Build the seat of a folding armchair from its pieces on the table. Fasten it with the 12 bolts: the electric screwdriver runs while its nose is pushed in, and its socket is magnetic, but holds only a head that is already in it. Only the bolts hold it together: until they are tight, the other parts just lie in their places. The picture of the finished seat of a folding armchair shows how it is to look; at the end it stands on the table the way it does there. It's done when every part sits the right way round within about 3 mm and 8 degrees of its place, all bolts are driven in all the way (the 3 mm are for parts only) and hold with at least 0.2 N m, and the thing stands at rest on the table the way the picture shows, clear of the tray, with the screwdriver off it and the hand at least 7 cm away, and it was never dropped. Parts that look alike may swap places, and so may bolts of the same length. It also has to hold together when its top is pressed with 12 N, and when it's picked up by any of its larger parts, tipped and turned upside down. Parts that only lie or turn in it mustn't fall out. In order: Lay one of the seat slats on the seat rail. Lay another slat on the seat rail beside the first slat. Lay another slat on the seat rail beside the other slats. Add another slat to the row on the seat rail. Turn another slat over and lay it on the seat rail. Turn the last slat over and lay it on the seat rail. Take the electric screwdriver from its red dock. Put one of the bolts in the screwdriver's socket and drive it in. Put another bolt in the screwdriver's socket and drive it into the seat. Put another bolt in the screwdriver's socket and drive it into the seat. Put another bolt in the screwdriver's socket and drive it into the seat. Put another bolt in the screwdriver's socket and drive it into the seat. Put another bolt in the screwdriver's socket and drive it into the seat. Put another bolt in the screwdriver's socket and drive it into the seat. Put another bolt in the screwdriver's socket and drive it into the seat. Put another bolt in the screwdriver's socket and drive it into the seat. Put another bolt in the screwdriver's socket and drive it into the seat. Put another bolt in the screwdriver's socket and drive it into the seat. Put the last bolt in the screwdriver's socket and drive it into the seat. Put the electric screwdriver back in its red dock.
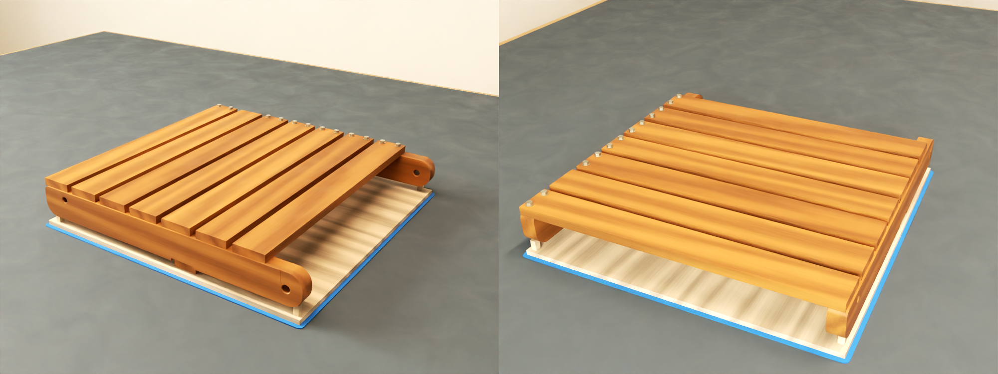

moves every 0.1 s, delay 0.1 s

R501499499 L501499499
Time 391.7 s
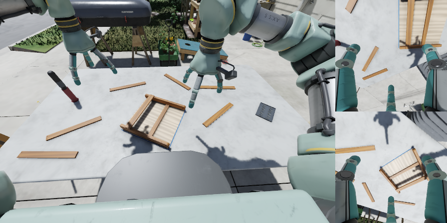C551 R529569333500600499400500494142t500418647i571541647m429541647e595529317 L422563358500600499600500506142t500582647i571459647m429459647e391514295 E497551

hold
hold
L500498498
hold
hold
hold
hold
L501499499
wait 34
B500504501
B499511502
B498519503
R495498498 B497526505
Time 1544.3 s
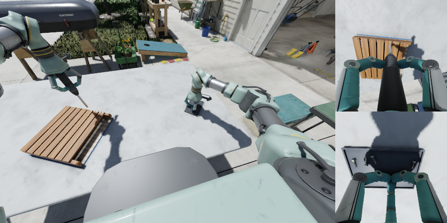C551 R542645379500600499417500444001t500490633i508504633m494503632e588579327 L381586359502600494591500542028t500522632i520488633m482489632e398530294 E485550

R506499495t500506496i492496494
R507498495t500505496i493496495m505498497
R505498496t500502498i497498498m502499499
Rt500499500i501500500m500500501
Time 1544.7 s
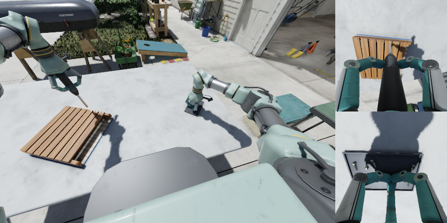C551 R544645378500600499417500444000t500491633i507504633m494503631e590579326 L381586359502600494591500542028t500522632i520488633m482489632e398530294 E485550

Rt500498500i502501500m499501500
R500499498t500496500i503502500m497501500
Rt500497500i503502500m496502500
Rt500499500m497502501
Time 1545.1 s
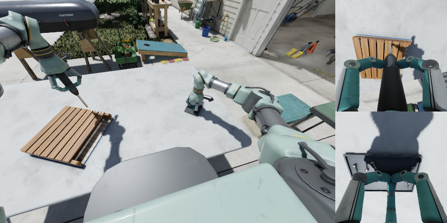C551 R544645378500600499417499444003t500489633i509505633m493504631e591579325 L381586359502600494591500542028t500522632i520488633m482489632e398530294 E485550

Ri501501500
Rt500499500i501501500m498502501
R500498499t500498500i502501500m497502501
R500497499m496502501
R500495499
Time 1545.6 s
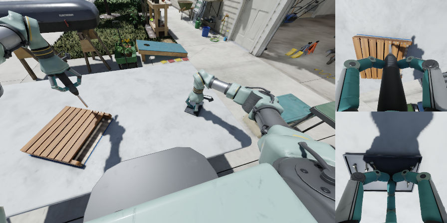C551 R544645378500600499417500444010t500487633i511506633m490506632e591579325 L381586359502600494591500542028t500522632i520488633m482489632e398530294 E485550

R500493499i499500500m499500500 Lm518511488
R498490500t500501500i499500500m501499500
R495488501
R492486503
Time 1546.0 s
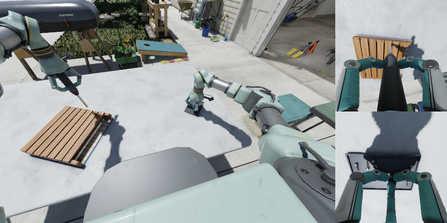C551 R544643378500600499417500444012t500486633i512507633m487507633e591578325 L381586359502600494591500542028t500522632i520488633m482489632e398530294 E485550

R492486503
R494490502
R497494500
hold
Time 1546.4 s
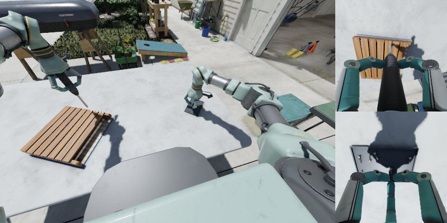C551 R541639379500600499417500444011t500487633i511507633m488507633e589576327 L381586359502600494591500542028t500522632i520488633m482489632e398530294 E485550

hold
hold
hold
hold
hold
hold
hold
hold
hold
hold
hold
hold
Lm517511488
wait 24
Lt500482487
hold
hold
hold
hold
hold
hold
hold
hold
hold
hold
hold
R500501499
R500505498500499500500
R501509499 Lm517510489
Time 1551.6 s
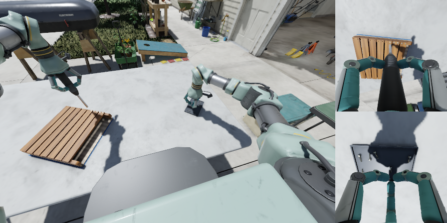C551 R541639379500600499417500444011t500487633i511507633m488506633e589576327 L381586359502600494591500542028t500522632i520488633m482489632e398530294 E485550

R501511499500499500500
R501510500
R500508499
R500505499
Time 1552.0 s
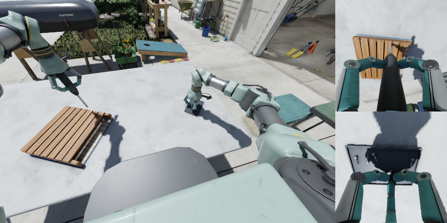C551 R541643379500600499418499443011t500487633i511507633m488506633e588578327 L381586359502600494591500542028t500522632i520488633m482489632e398530294 E485550

R500503499
R500502499
R500502499t500502500i499499500m502499500
R500502498t500505500i496497500m505498500
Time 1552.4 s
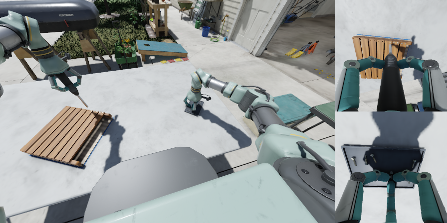C551 R541645380500600499418499443011t500487633i511507633m488506633e588579327 L381586359502600494591500542028t500522632i520488633m482489632e398530294 E485550

R500501498t500505500i496497500m505498500
R500501498t500505500i495498500m505497500
Rt500505500i495498500m504497500
Rt500501499i499499499m501499499
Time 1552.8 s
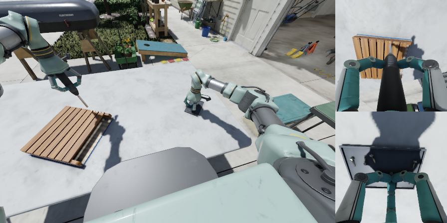C551 R541646380500600499418500443001t500492633i508504633m493504633e588580327 L381586359502600494591500542028t500522632i520488633m482489632e398530294 E485550

Rt500502497i496497496m504497496
R500500498t500503497
R500497498i495497497m505497497
R500494498t500504498
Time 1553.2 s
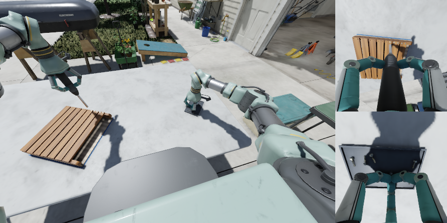C551 R541646380500600499418499443000t500492632i507504632m493504632e588580327 L381586359502600494591500542028t500522632i520488633m482489632e398530294 E485550

R500491498
R500489498
R500488497i495497496m505497496
R500487498
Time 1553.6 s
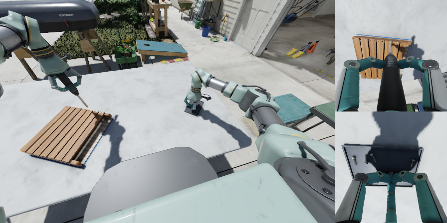C551 R541644379500600499418499443000t500492633i507504633m494504633e588578327 L381586359502600494591500542028t500522632i520488633m482489632e398530294 E485550

R500485498
R500488499
hold
hold
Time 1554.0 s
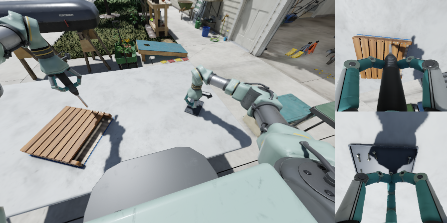C551 R541639379500600499418500443000t500493633i507504633m494504633e589576327 L381586359502600494591500542028t500522632i520488633m482489632e398530294 E485550

Li478515481
hold
R500498499
hold
hold
hold
hold
hold
hold
hold
hold
hold
hold
Lm516510489
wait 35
R500496498 L504497496
R500489498 L511496495500500499500
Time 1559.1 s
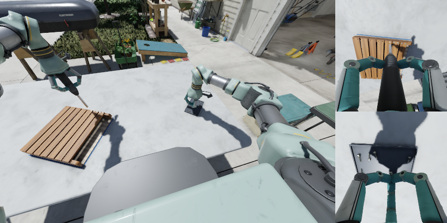C551 R541639379500600499418499443000t500493633i507504633m494504633e589576327 L381586359502600494591500542028t500522632i520488633m482489632e398530294 E485550

R499483498501496501500 L522494493500500496500
R495481496501489504500 L536493492500500493500
R490484493502481508500 L547492491500500491500
R485489490503474511500 L554491491500500489500
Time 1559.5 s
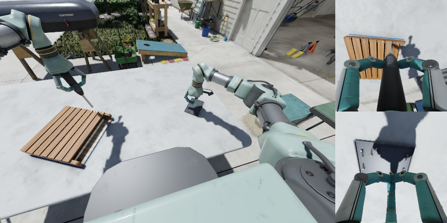C551 R540634379499600499421499438000t500493633i507504633m494504633e590573327 L388585358507600494590497542028t500522632i520488633m482489632e395527291 E485550

R482493489504469513500 L555490490500499488500
R480495488506467513500 L555490489500499488500
R480494488507467513500 L555490489500500488500
R480494487509468513500 L556490489500500488500
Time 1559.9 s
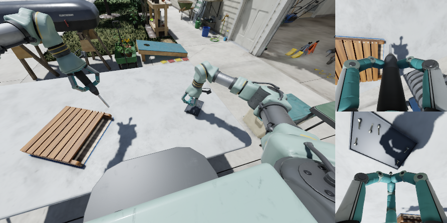C551 R532631374481598501456492411000t500493633i507504633m494504633e594574325 L411582355523597494588482543028t500522632i520488633m482489632e391525288 E485550

R481493489510469513500 L557490489500500488500
R482494490512469513500 L557490489500500488500
R482494490513469513500 L557489489500500488500m516510490
R481495489514470512500 L556489489500500488500
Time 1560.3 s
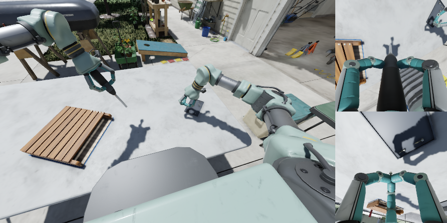C551 R526629371466594502491499400000t500493633i507504633m494504633e598576322 L431579352535593494585470543028t500522632i520488633m482489632e390526288 E485550

R481494489516471512500 L553491490500499489500
R480495488517471512500e503514491 L544497491500499491500
R480495488518472513500 L533501493500500493500
R480495488520473512500 L520503495
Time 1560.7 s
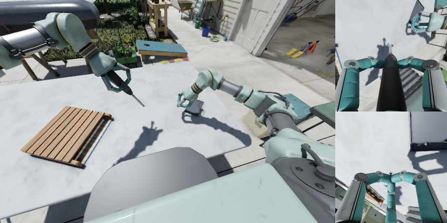C551 R517628367448585504533524409000t500493633i507504633m494504633e601580319 L453577349549587494580458544028t500522632i520488633m482489632e391530290 E485550

R480495488521474512500 L510503497
R480495488522474512500
R480496488523475512500
R480496488525477512500 L499498498
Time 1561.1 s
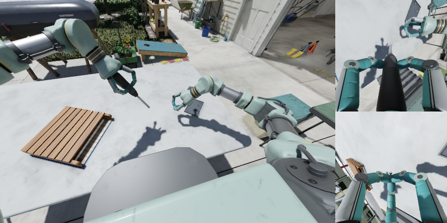C551 R510627363434575505555553435000t500493633i507504633m494504633e602585316 L457579348551586493579457543028t500522632i520488633m482489632e392532291 E485550

R480496488526478511500
R480495488526479511500
R480495488527480511500
R480496488528481512500
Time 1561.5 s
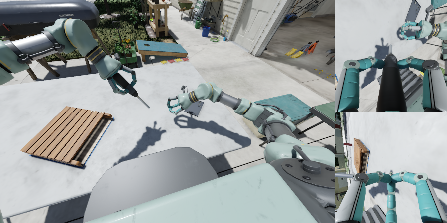C551 R502626360422562507558577475000t500493633i507504633m494504633e603590312 L457579348551586493579456543028t500522632i520488633m482489632e392532291 E485550

R480496488529482512500
R480495488530483511500
R480494488531485511500 Lm515510490
R479494488531486511500
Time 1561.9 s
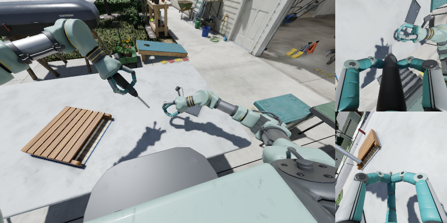C551 R494624356411546508546586520000t500493633i507504633m494504633e602597309 L457579348551586493579456543028t500522632i520488633m482489632e392532291 E485550

R480495488532487511500
R479495489533489511500
R480495490533491510500
R480495490532492510500
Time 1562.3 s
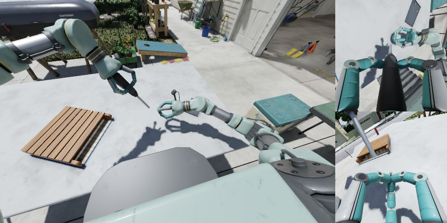C551 R485622352405529509528575560000t500493633i507504633m494504633e598605305 L457579348551586493579456543028t500522632i520488633m482489632e392532291 E485550

R483495491528494509500
R487497492521496507500
R492498494514498504500
R496498497507499502500
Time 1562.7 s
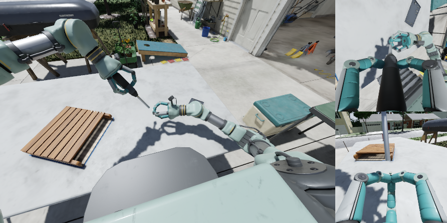C551 R479620350402515509516553584000t500493633i507504633m494504633e592613300 L457579348551586493579456543028t500522632i520488633m482489632e392532291 E485550

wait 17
Li478516481
hold
hold
hold
Lt501483488
hold
hold
hold
hold
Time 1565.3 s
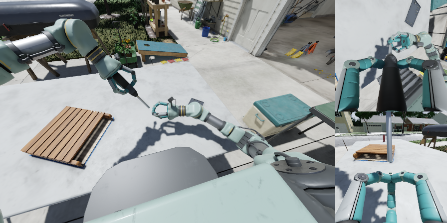C551 R479620350401514509515550585000t500493633i507504633m494504633e591615299 L457579348551586493579456543028t500522632i520488633m482489632e392532291 E485550

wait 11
Lt501483488
Lt501483488
Lt501483488
Lt501483488
Lt501483488
Lt501483488
Lt501483488
Lt501483488
Lt501483488
Lt501483488
Lt501483488
Lt501483488
Lt501483488
Lt501483488
Lt501483488
Lt501483488
Lt501483488
Lt501483488
Lt501483488
Lt501483488
L500498499t501483488
L502498501499500500500t501483488
L505499503497501500500t501483488
L506501502t501483488
L506504500t501483488
L504505498t501483488
